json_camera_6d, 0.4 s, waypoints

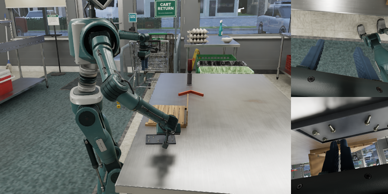R 109 183 1348, 2 33 94, -100 1 1, 6. L -5 -207 1889, 2 95 31, -31 30 -90, 56. Base. Camera 631, -2 -95 -32
{"right": {"position": [0.109, 0.183, 1.348], "rotation": [0.009, 0.943, -0.333, -1.000, 0.015, 0.015], "gripper": 0.006}, "left": {"position": [-0.005, -0.207, 1.889], "rotation": [0.952, 0.078, -0.297, -0.306, 0.303, -0.903], "gripper": 0.056}, "base": [0.000, 0.000, 0.000]}

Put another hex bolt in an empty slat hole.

{"right": {"position": [0.105, 0.153, 1.364], "rotation": [0.116, 0.862, -0.494, -0.990, 0.058, -0.130], "gripper": 0.000}, "left": {"position": [-0.005, -0.207, 1.890], "rotation": [0.952, 0.078, -0.297, -0.306, 0.302, -0.903], "gripper": 0.056}, "base": [0.000, 0.000, 0.000]}
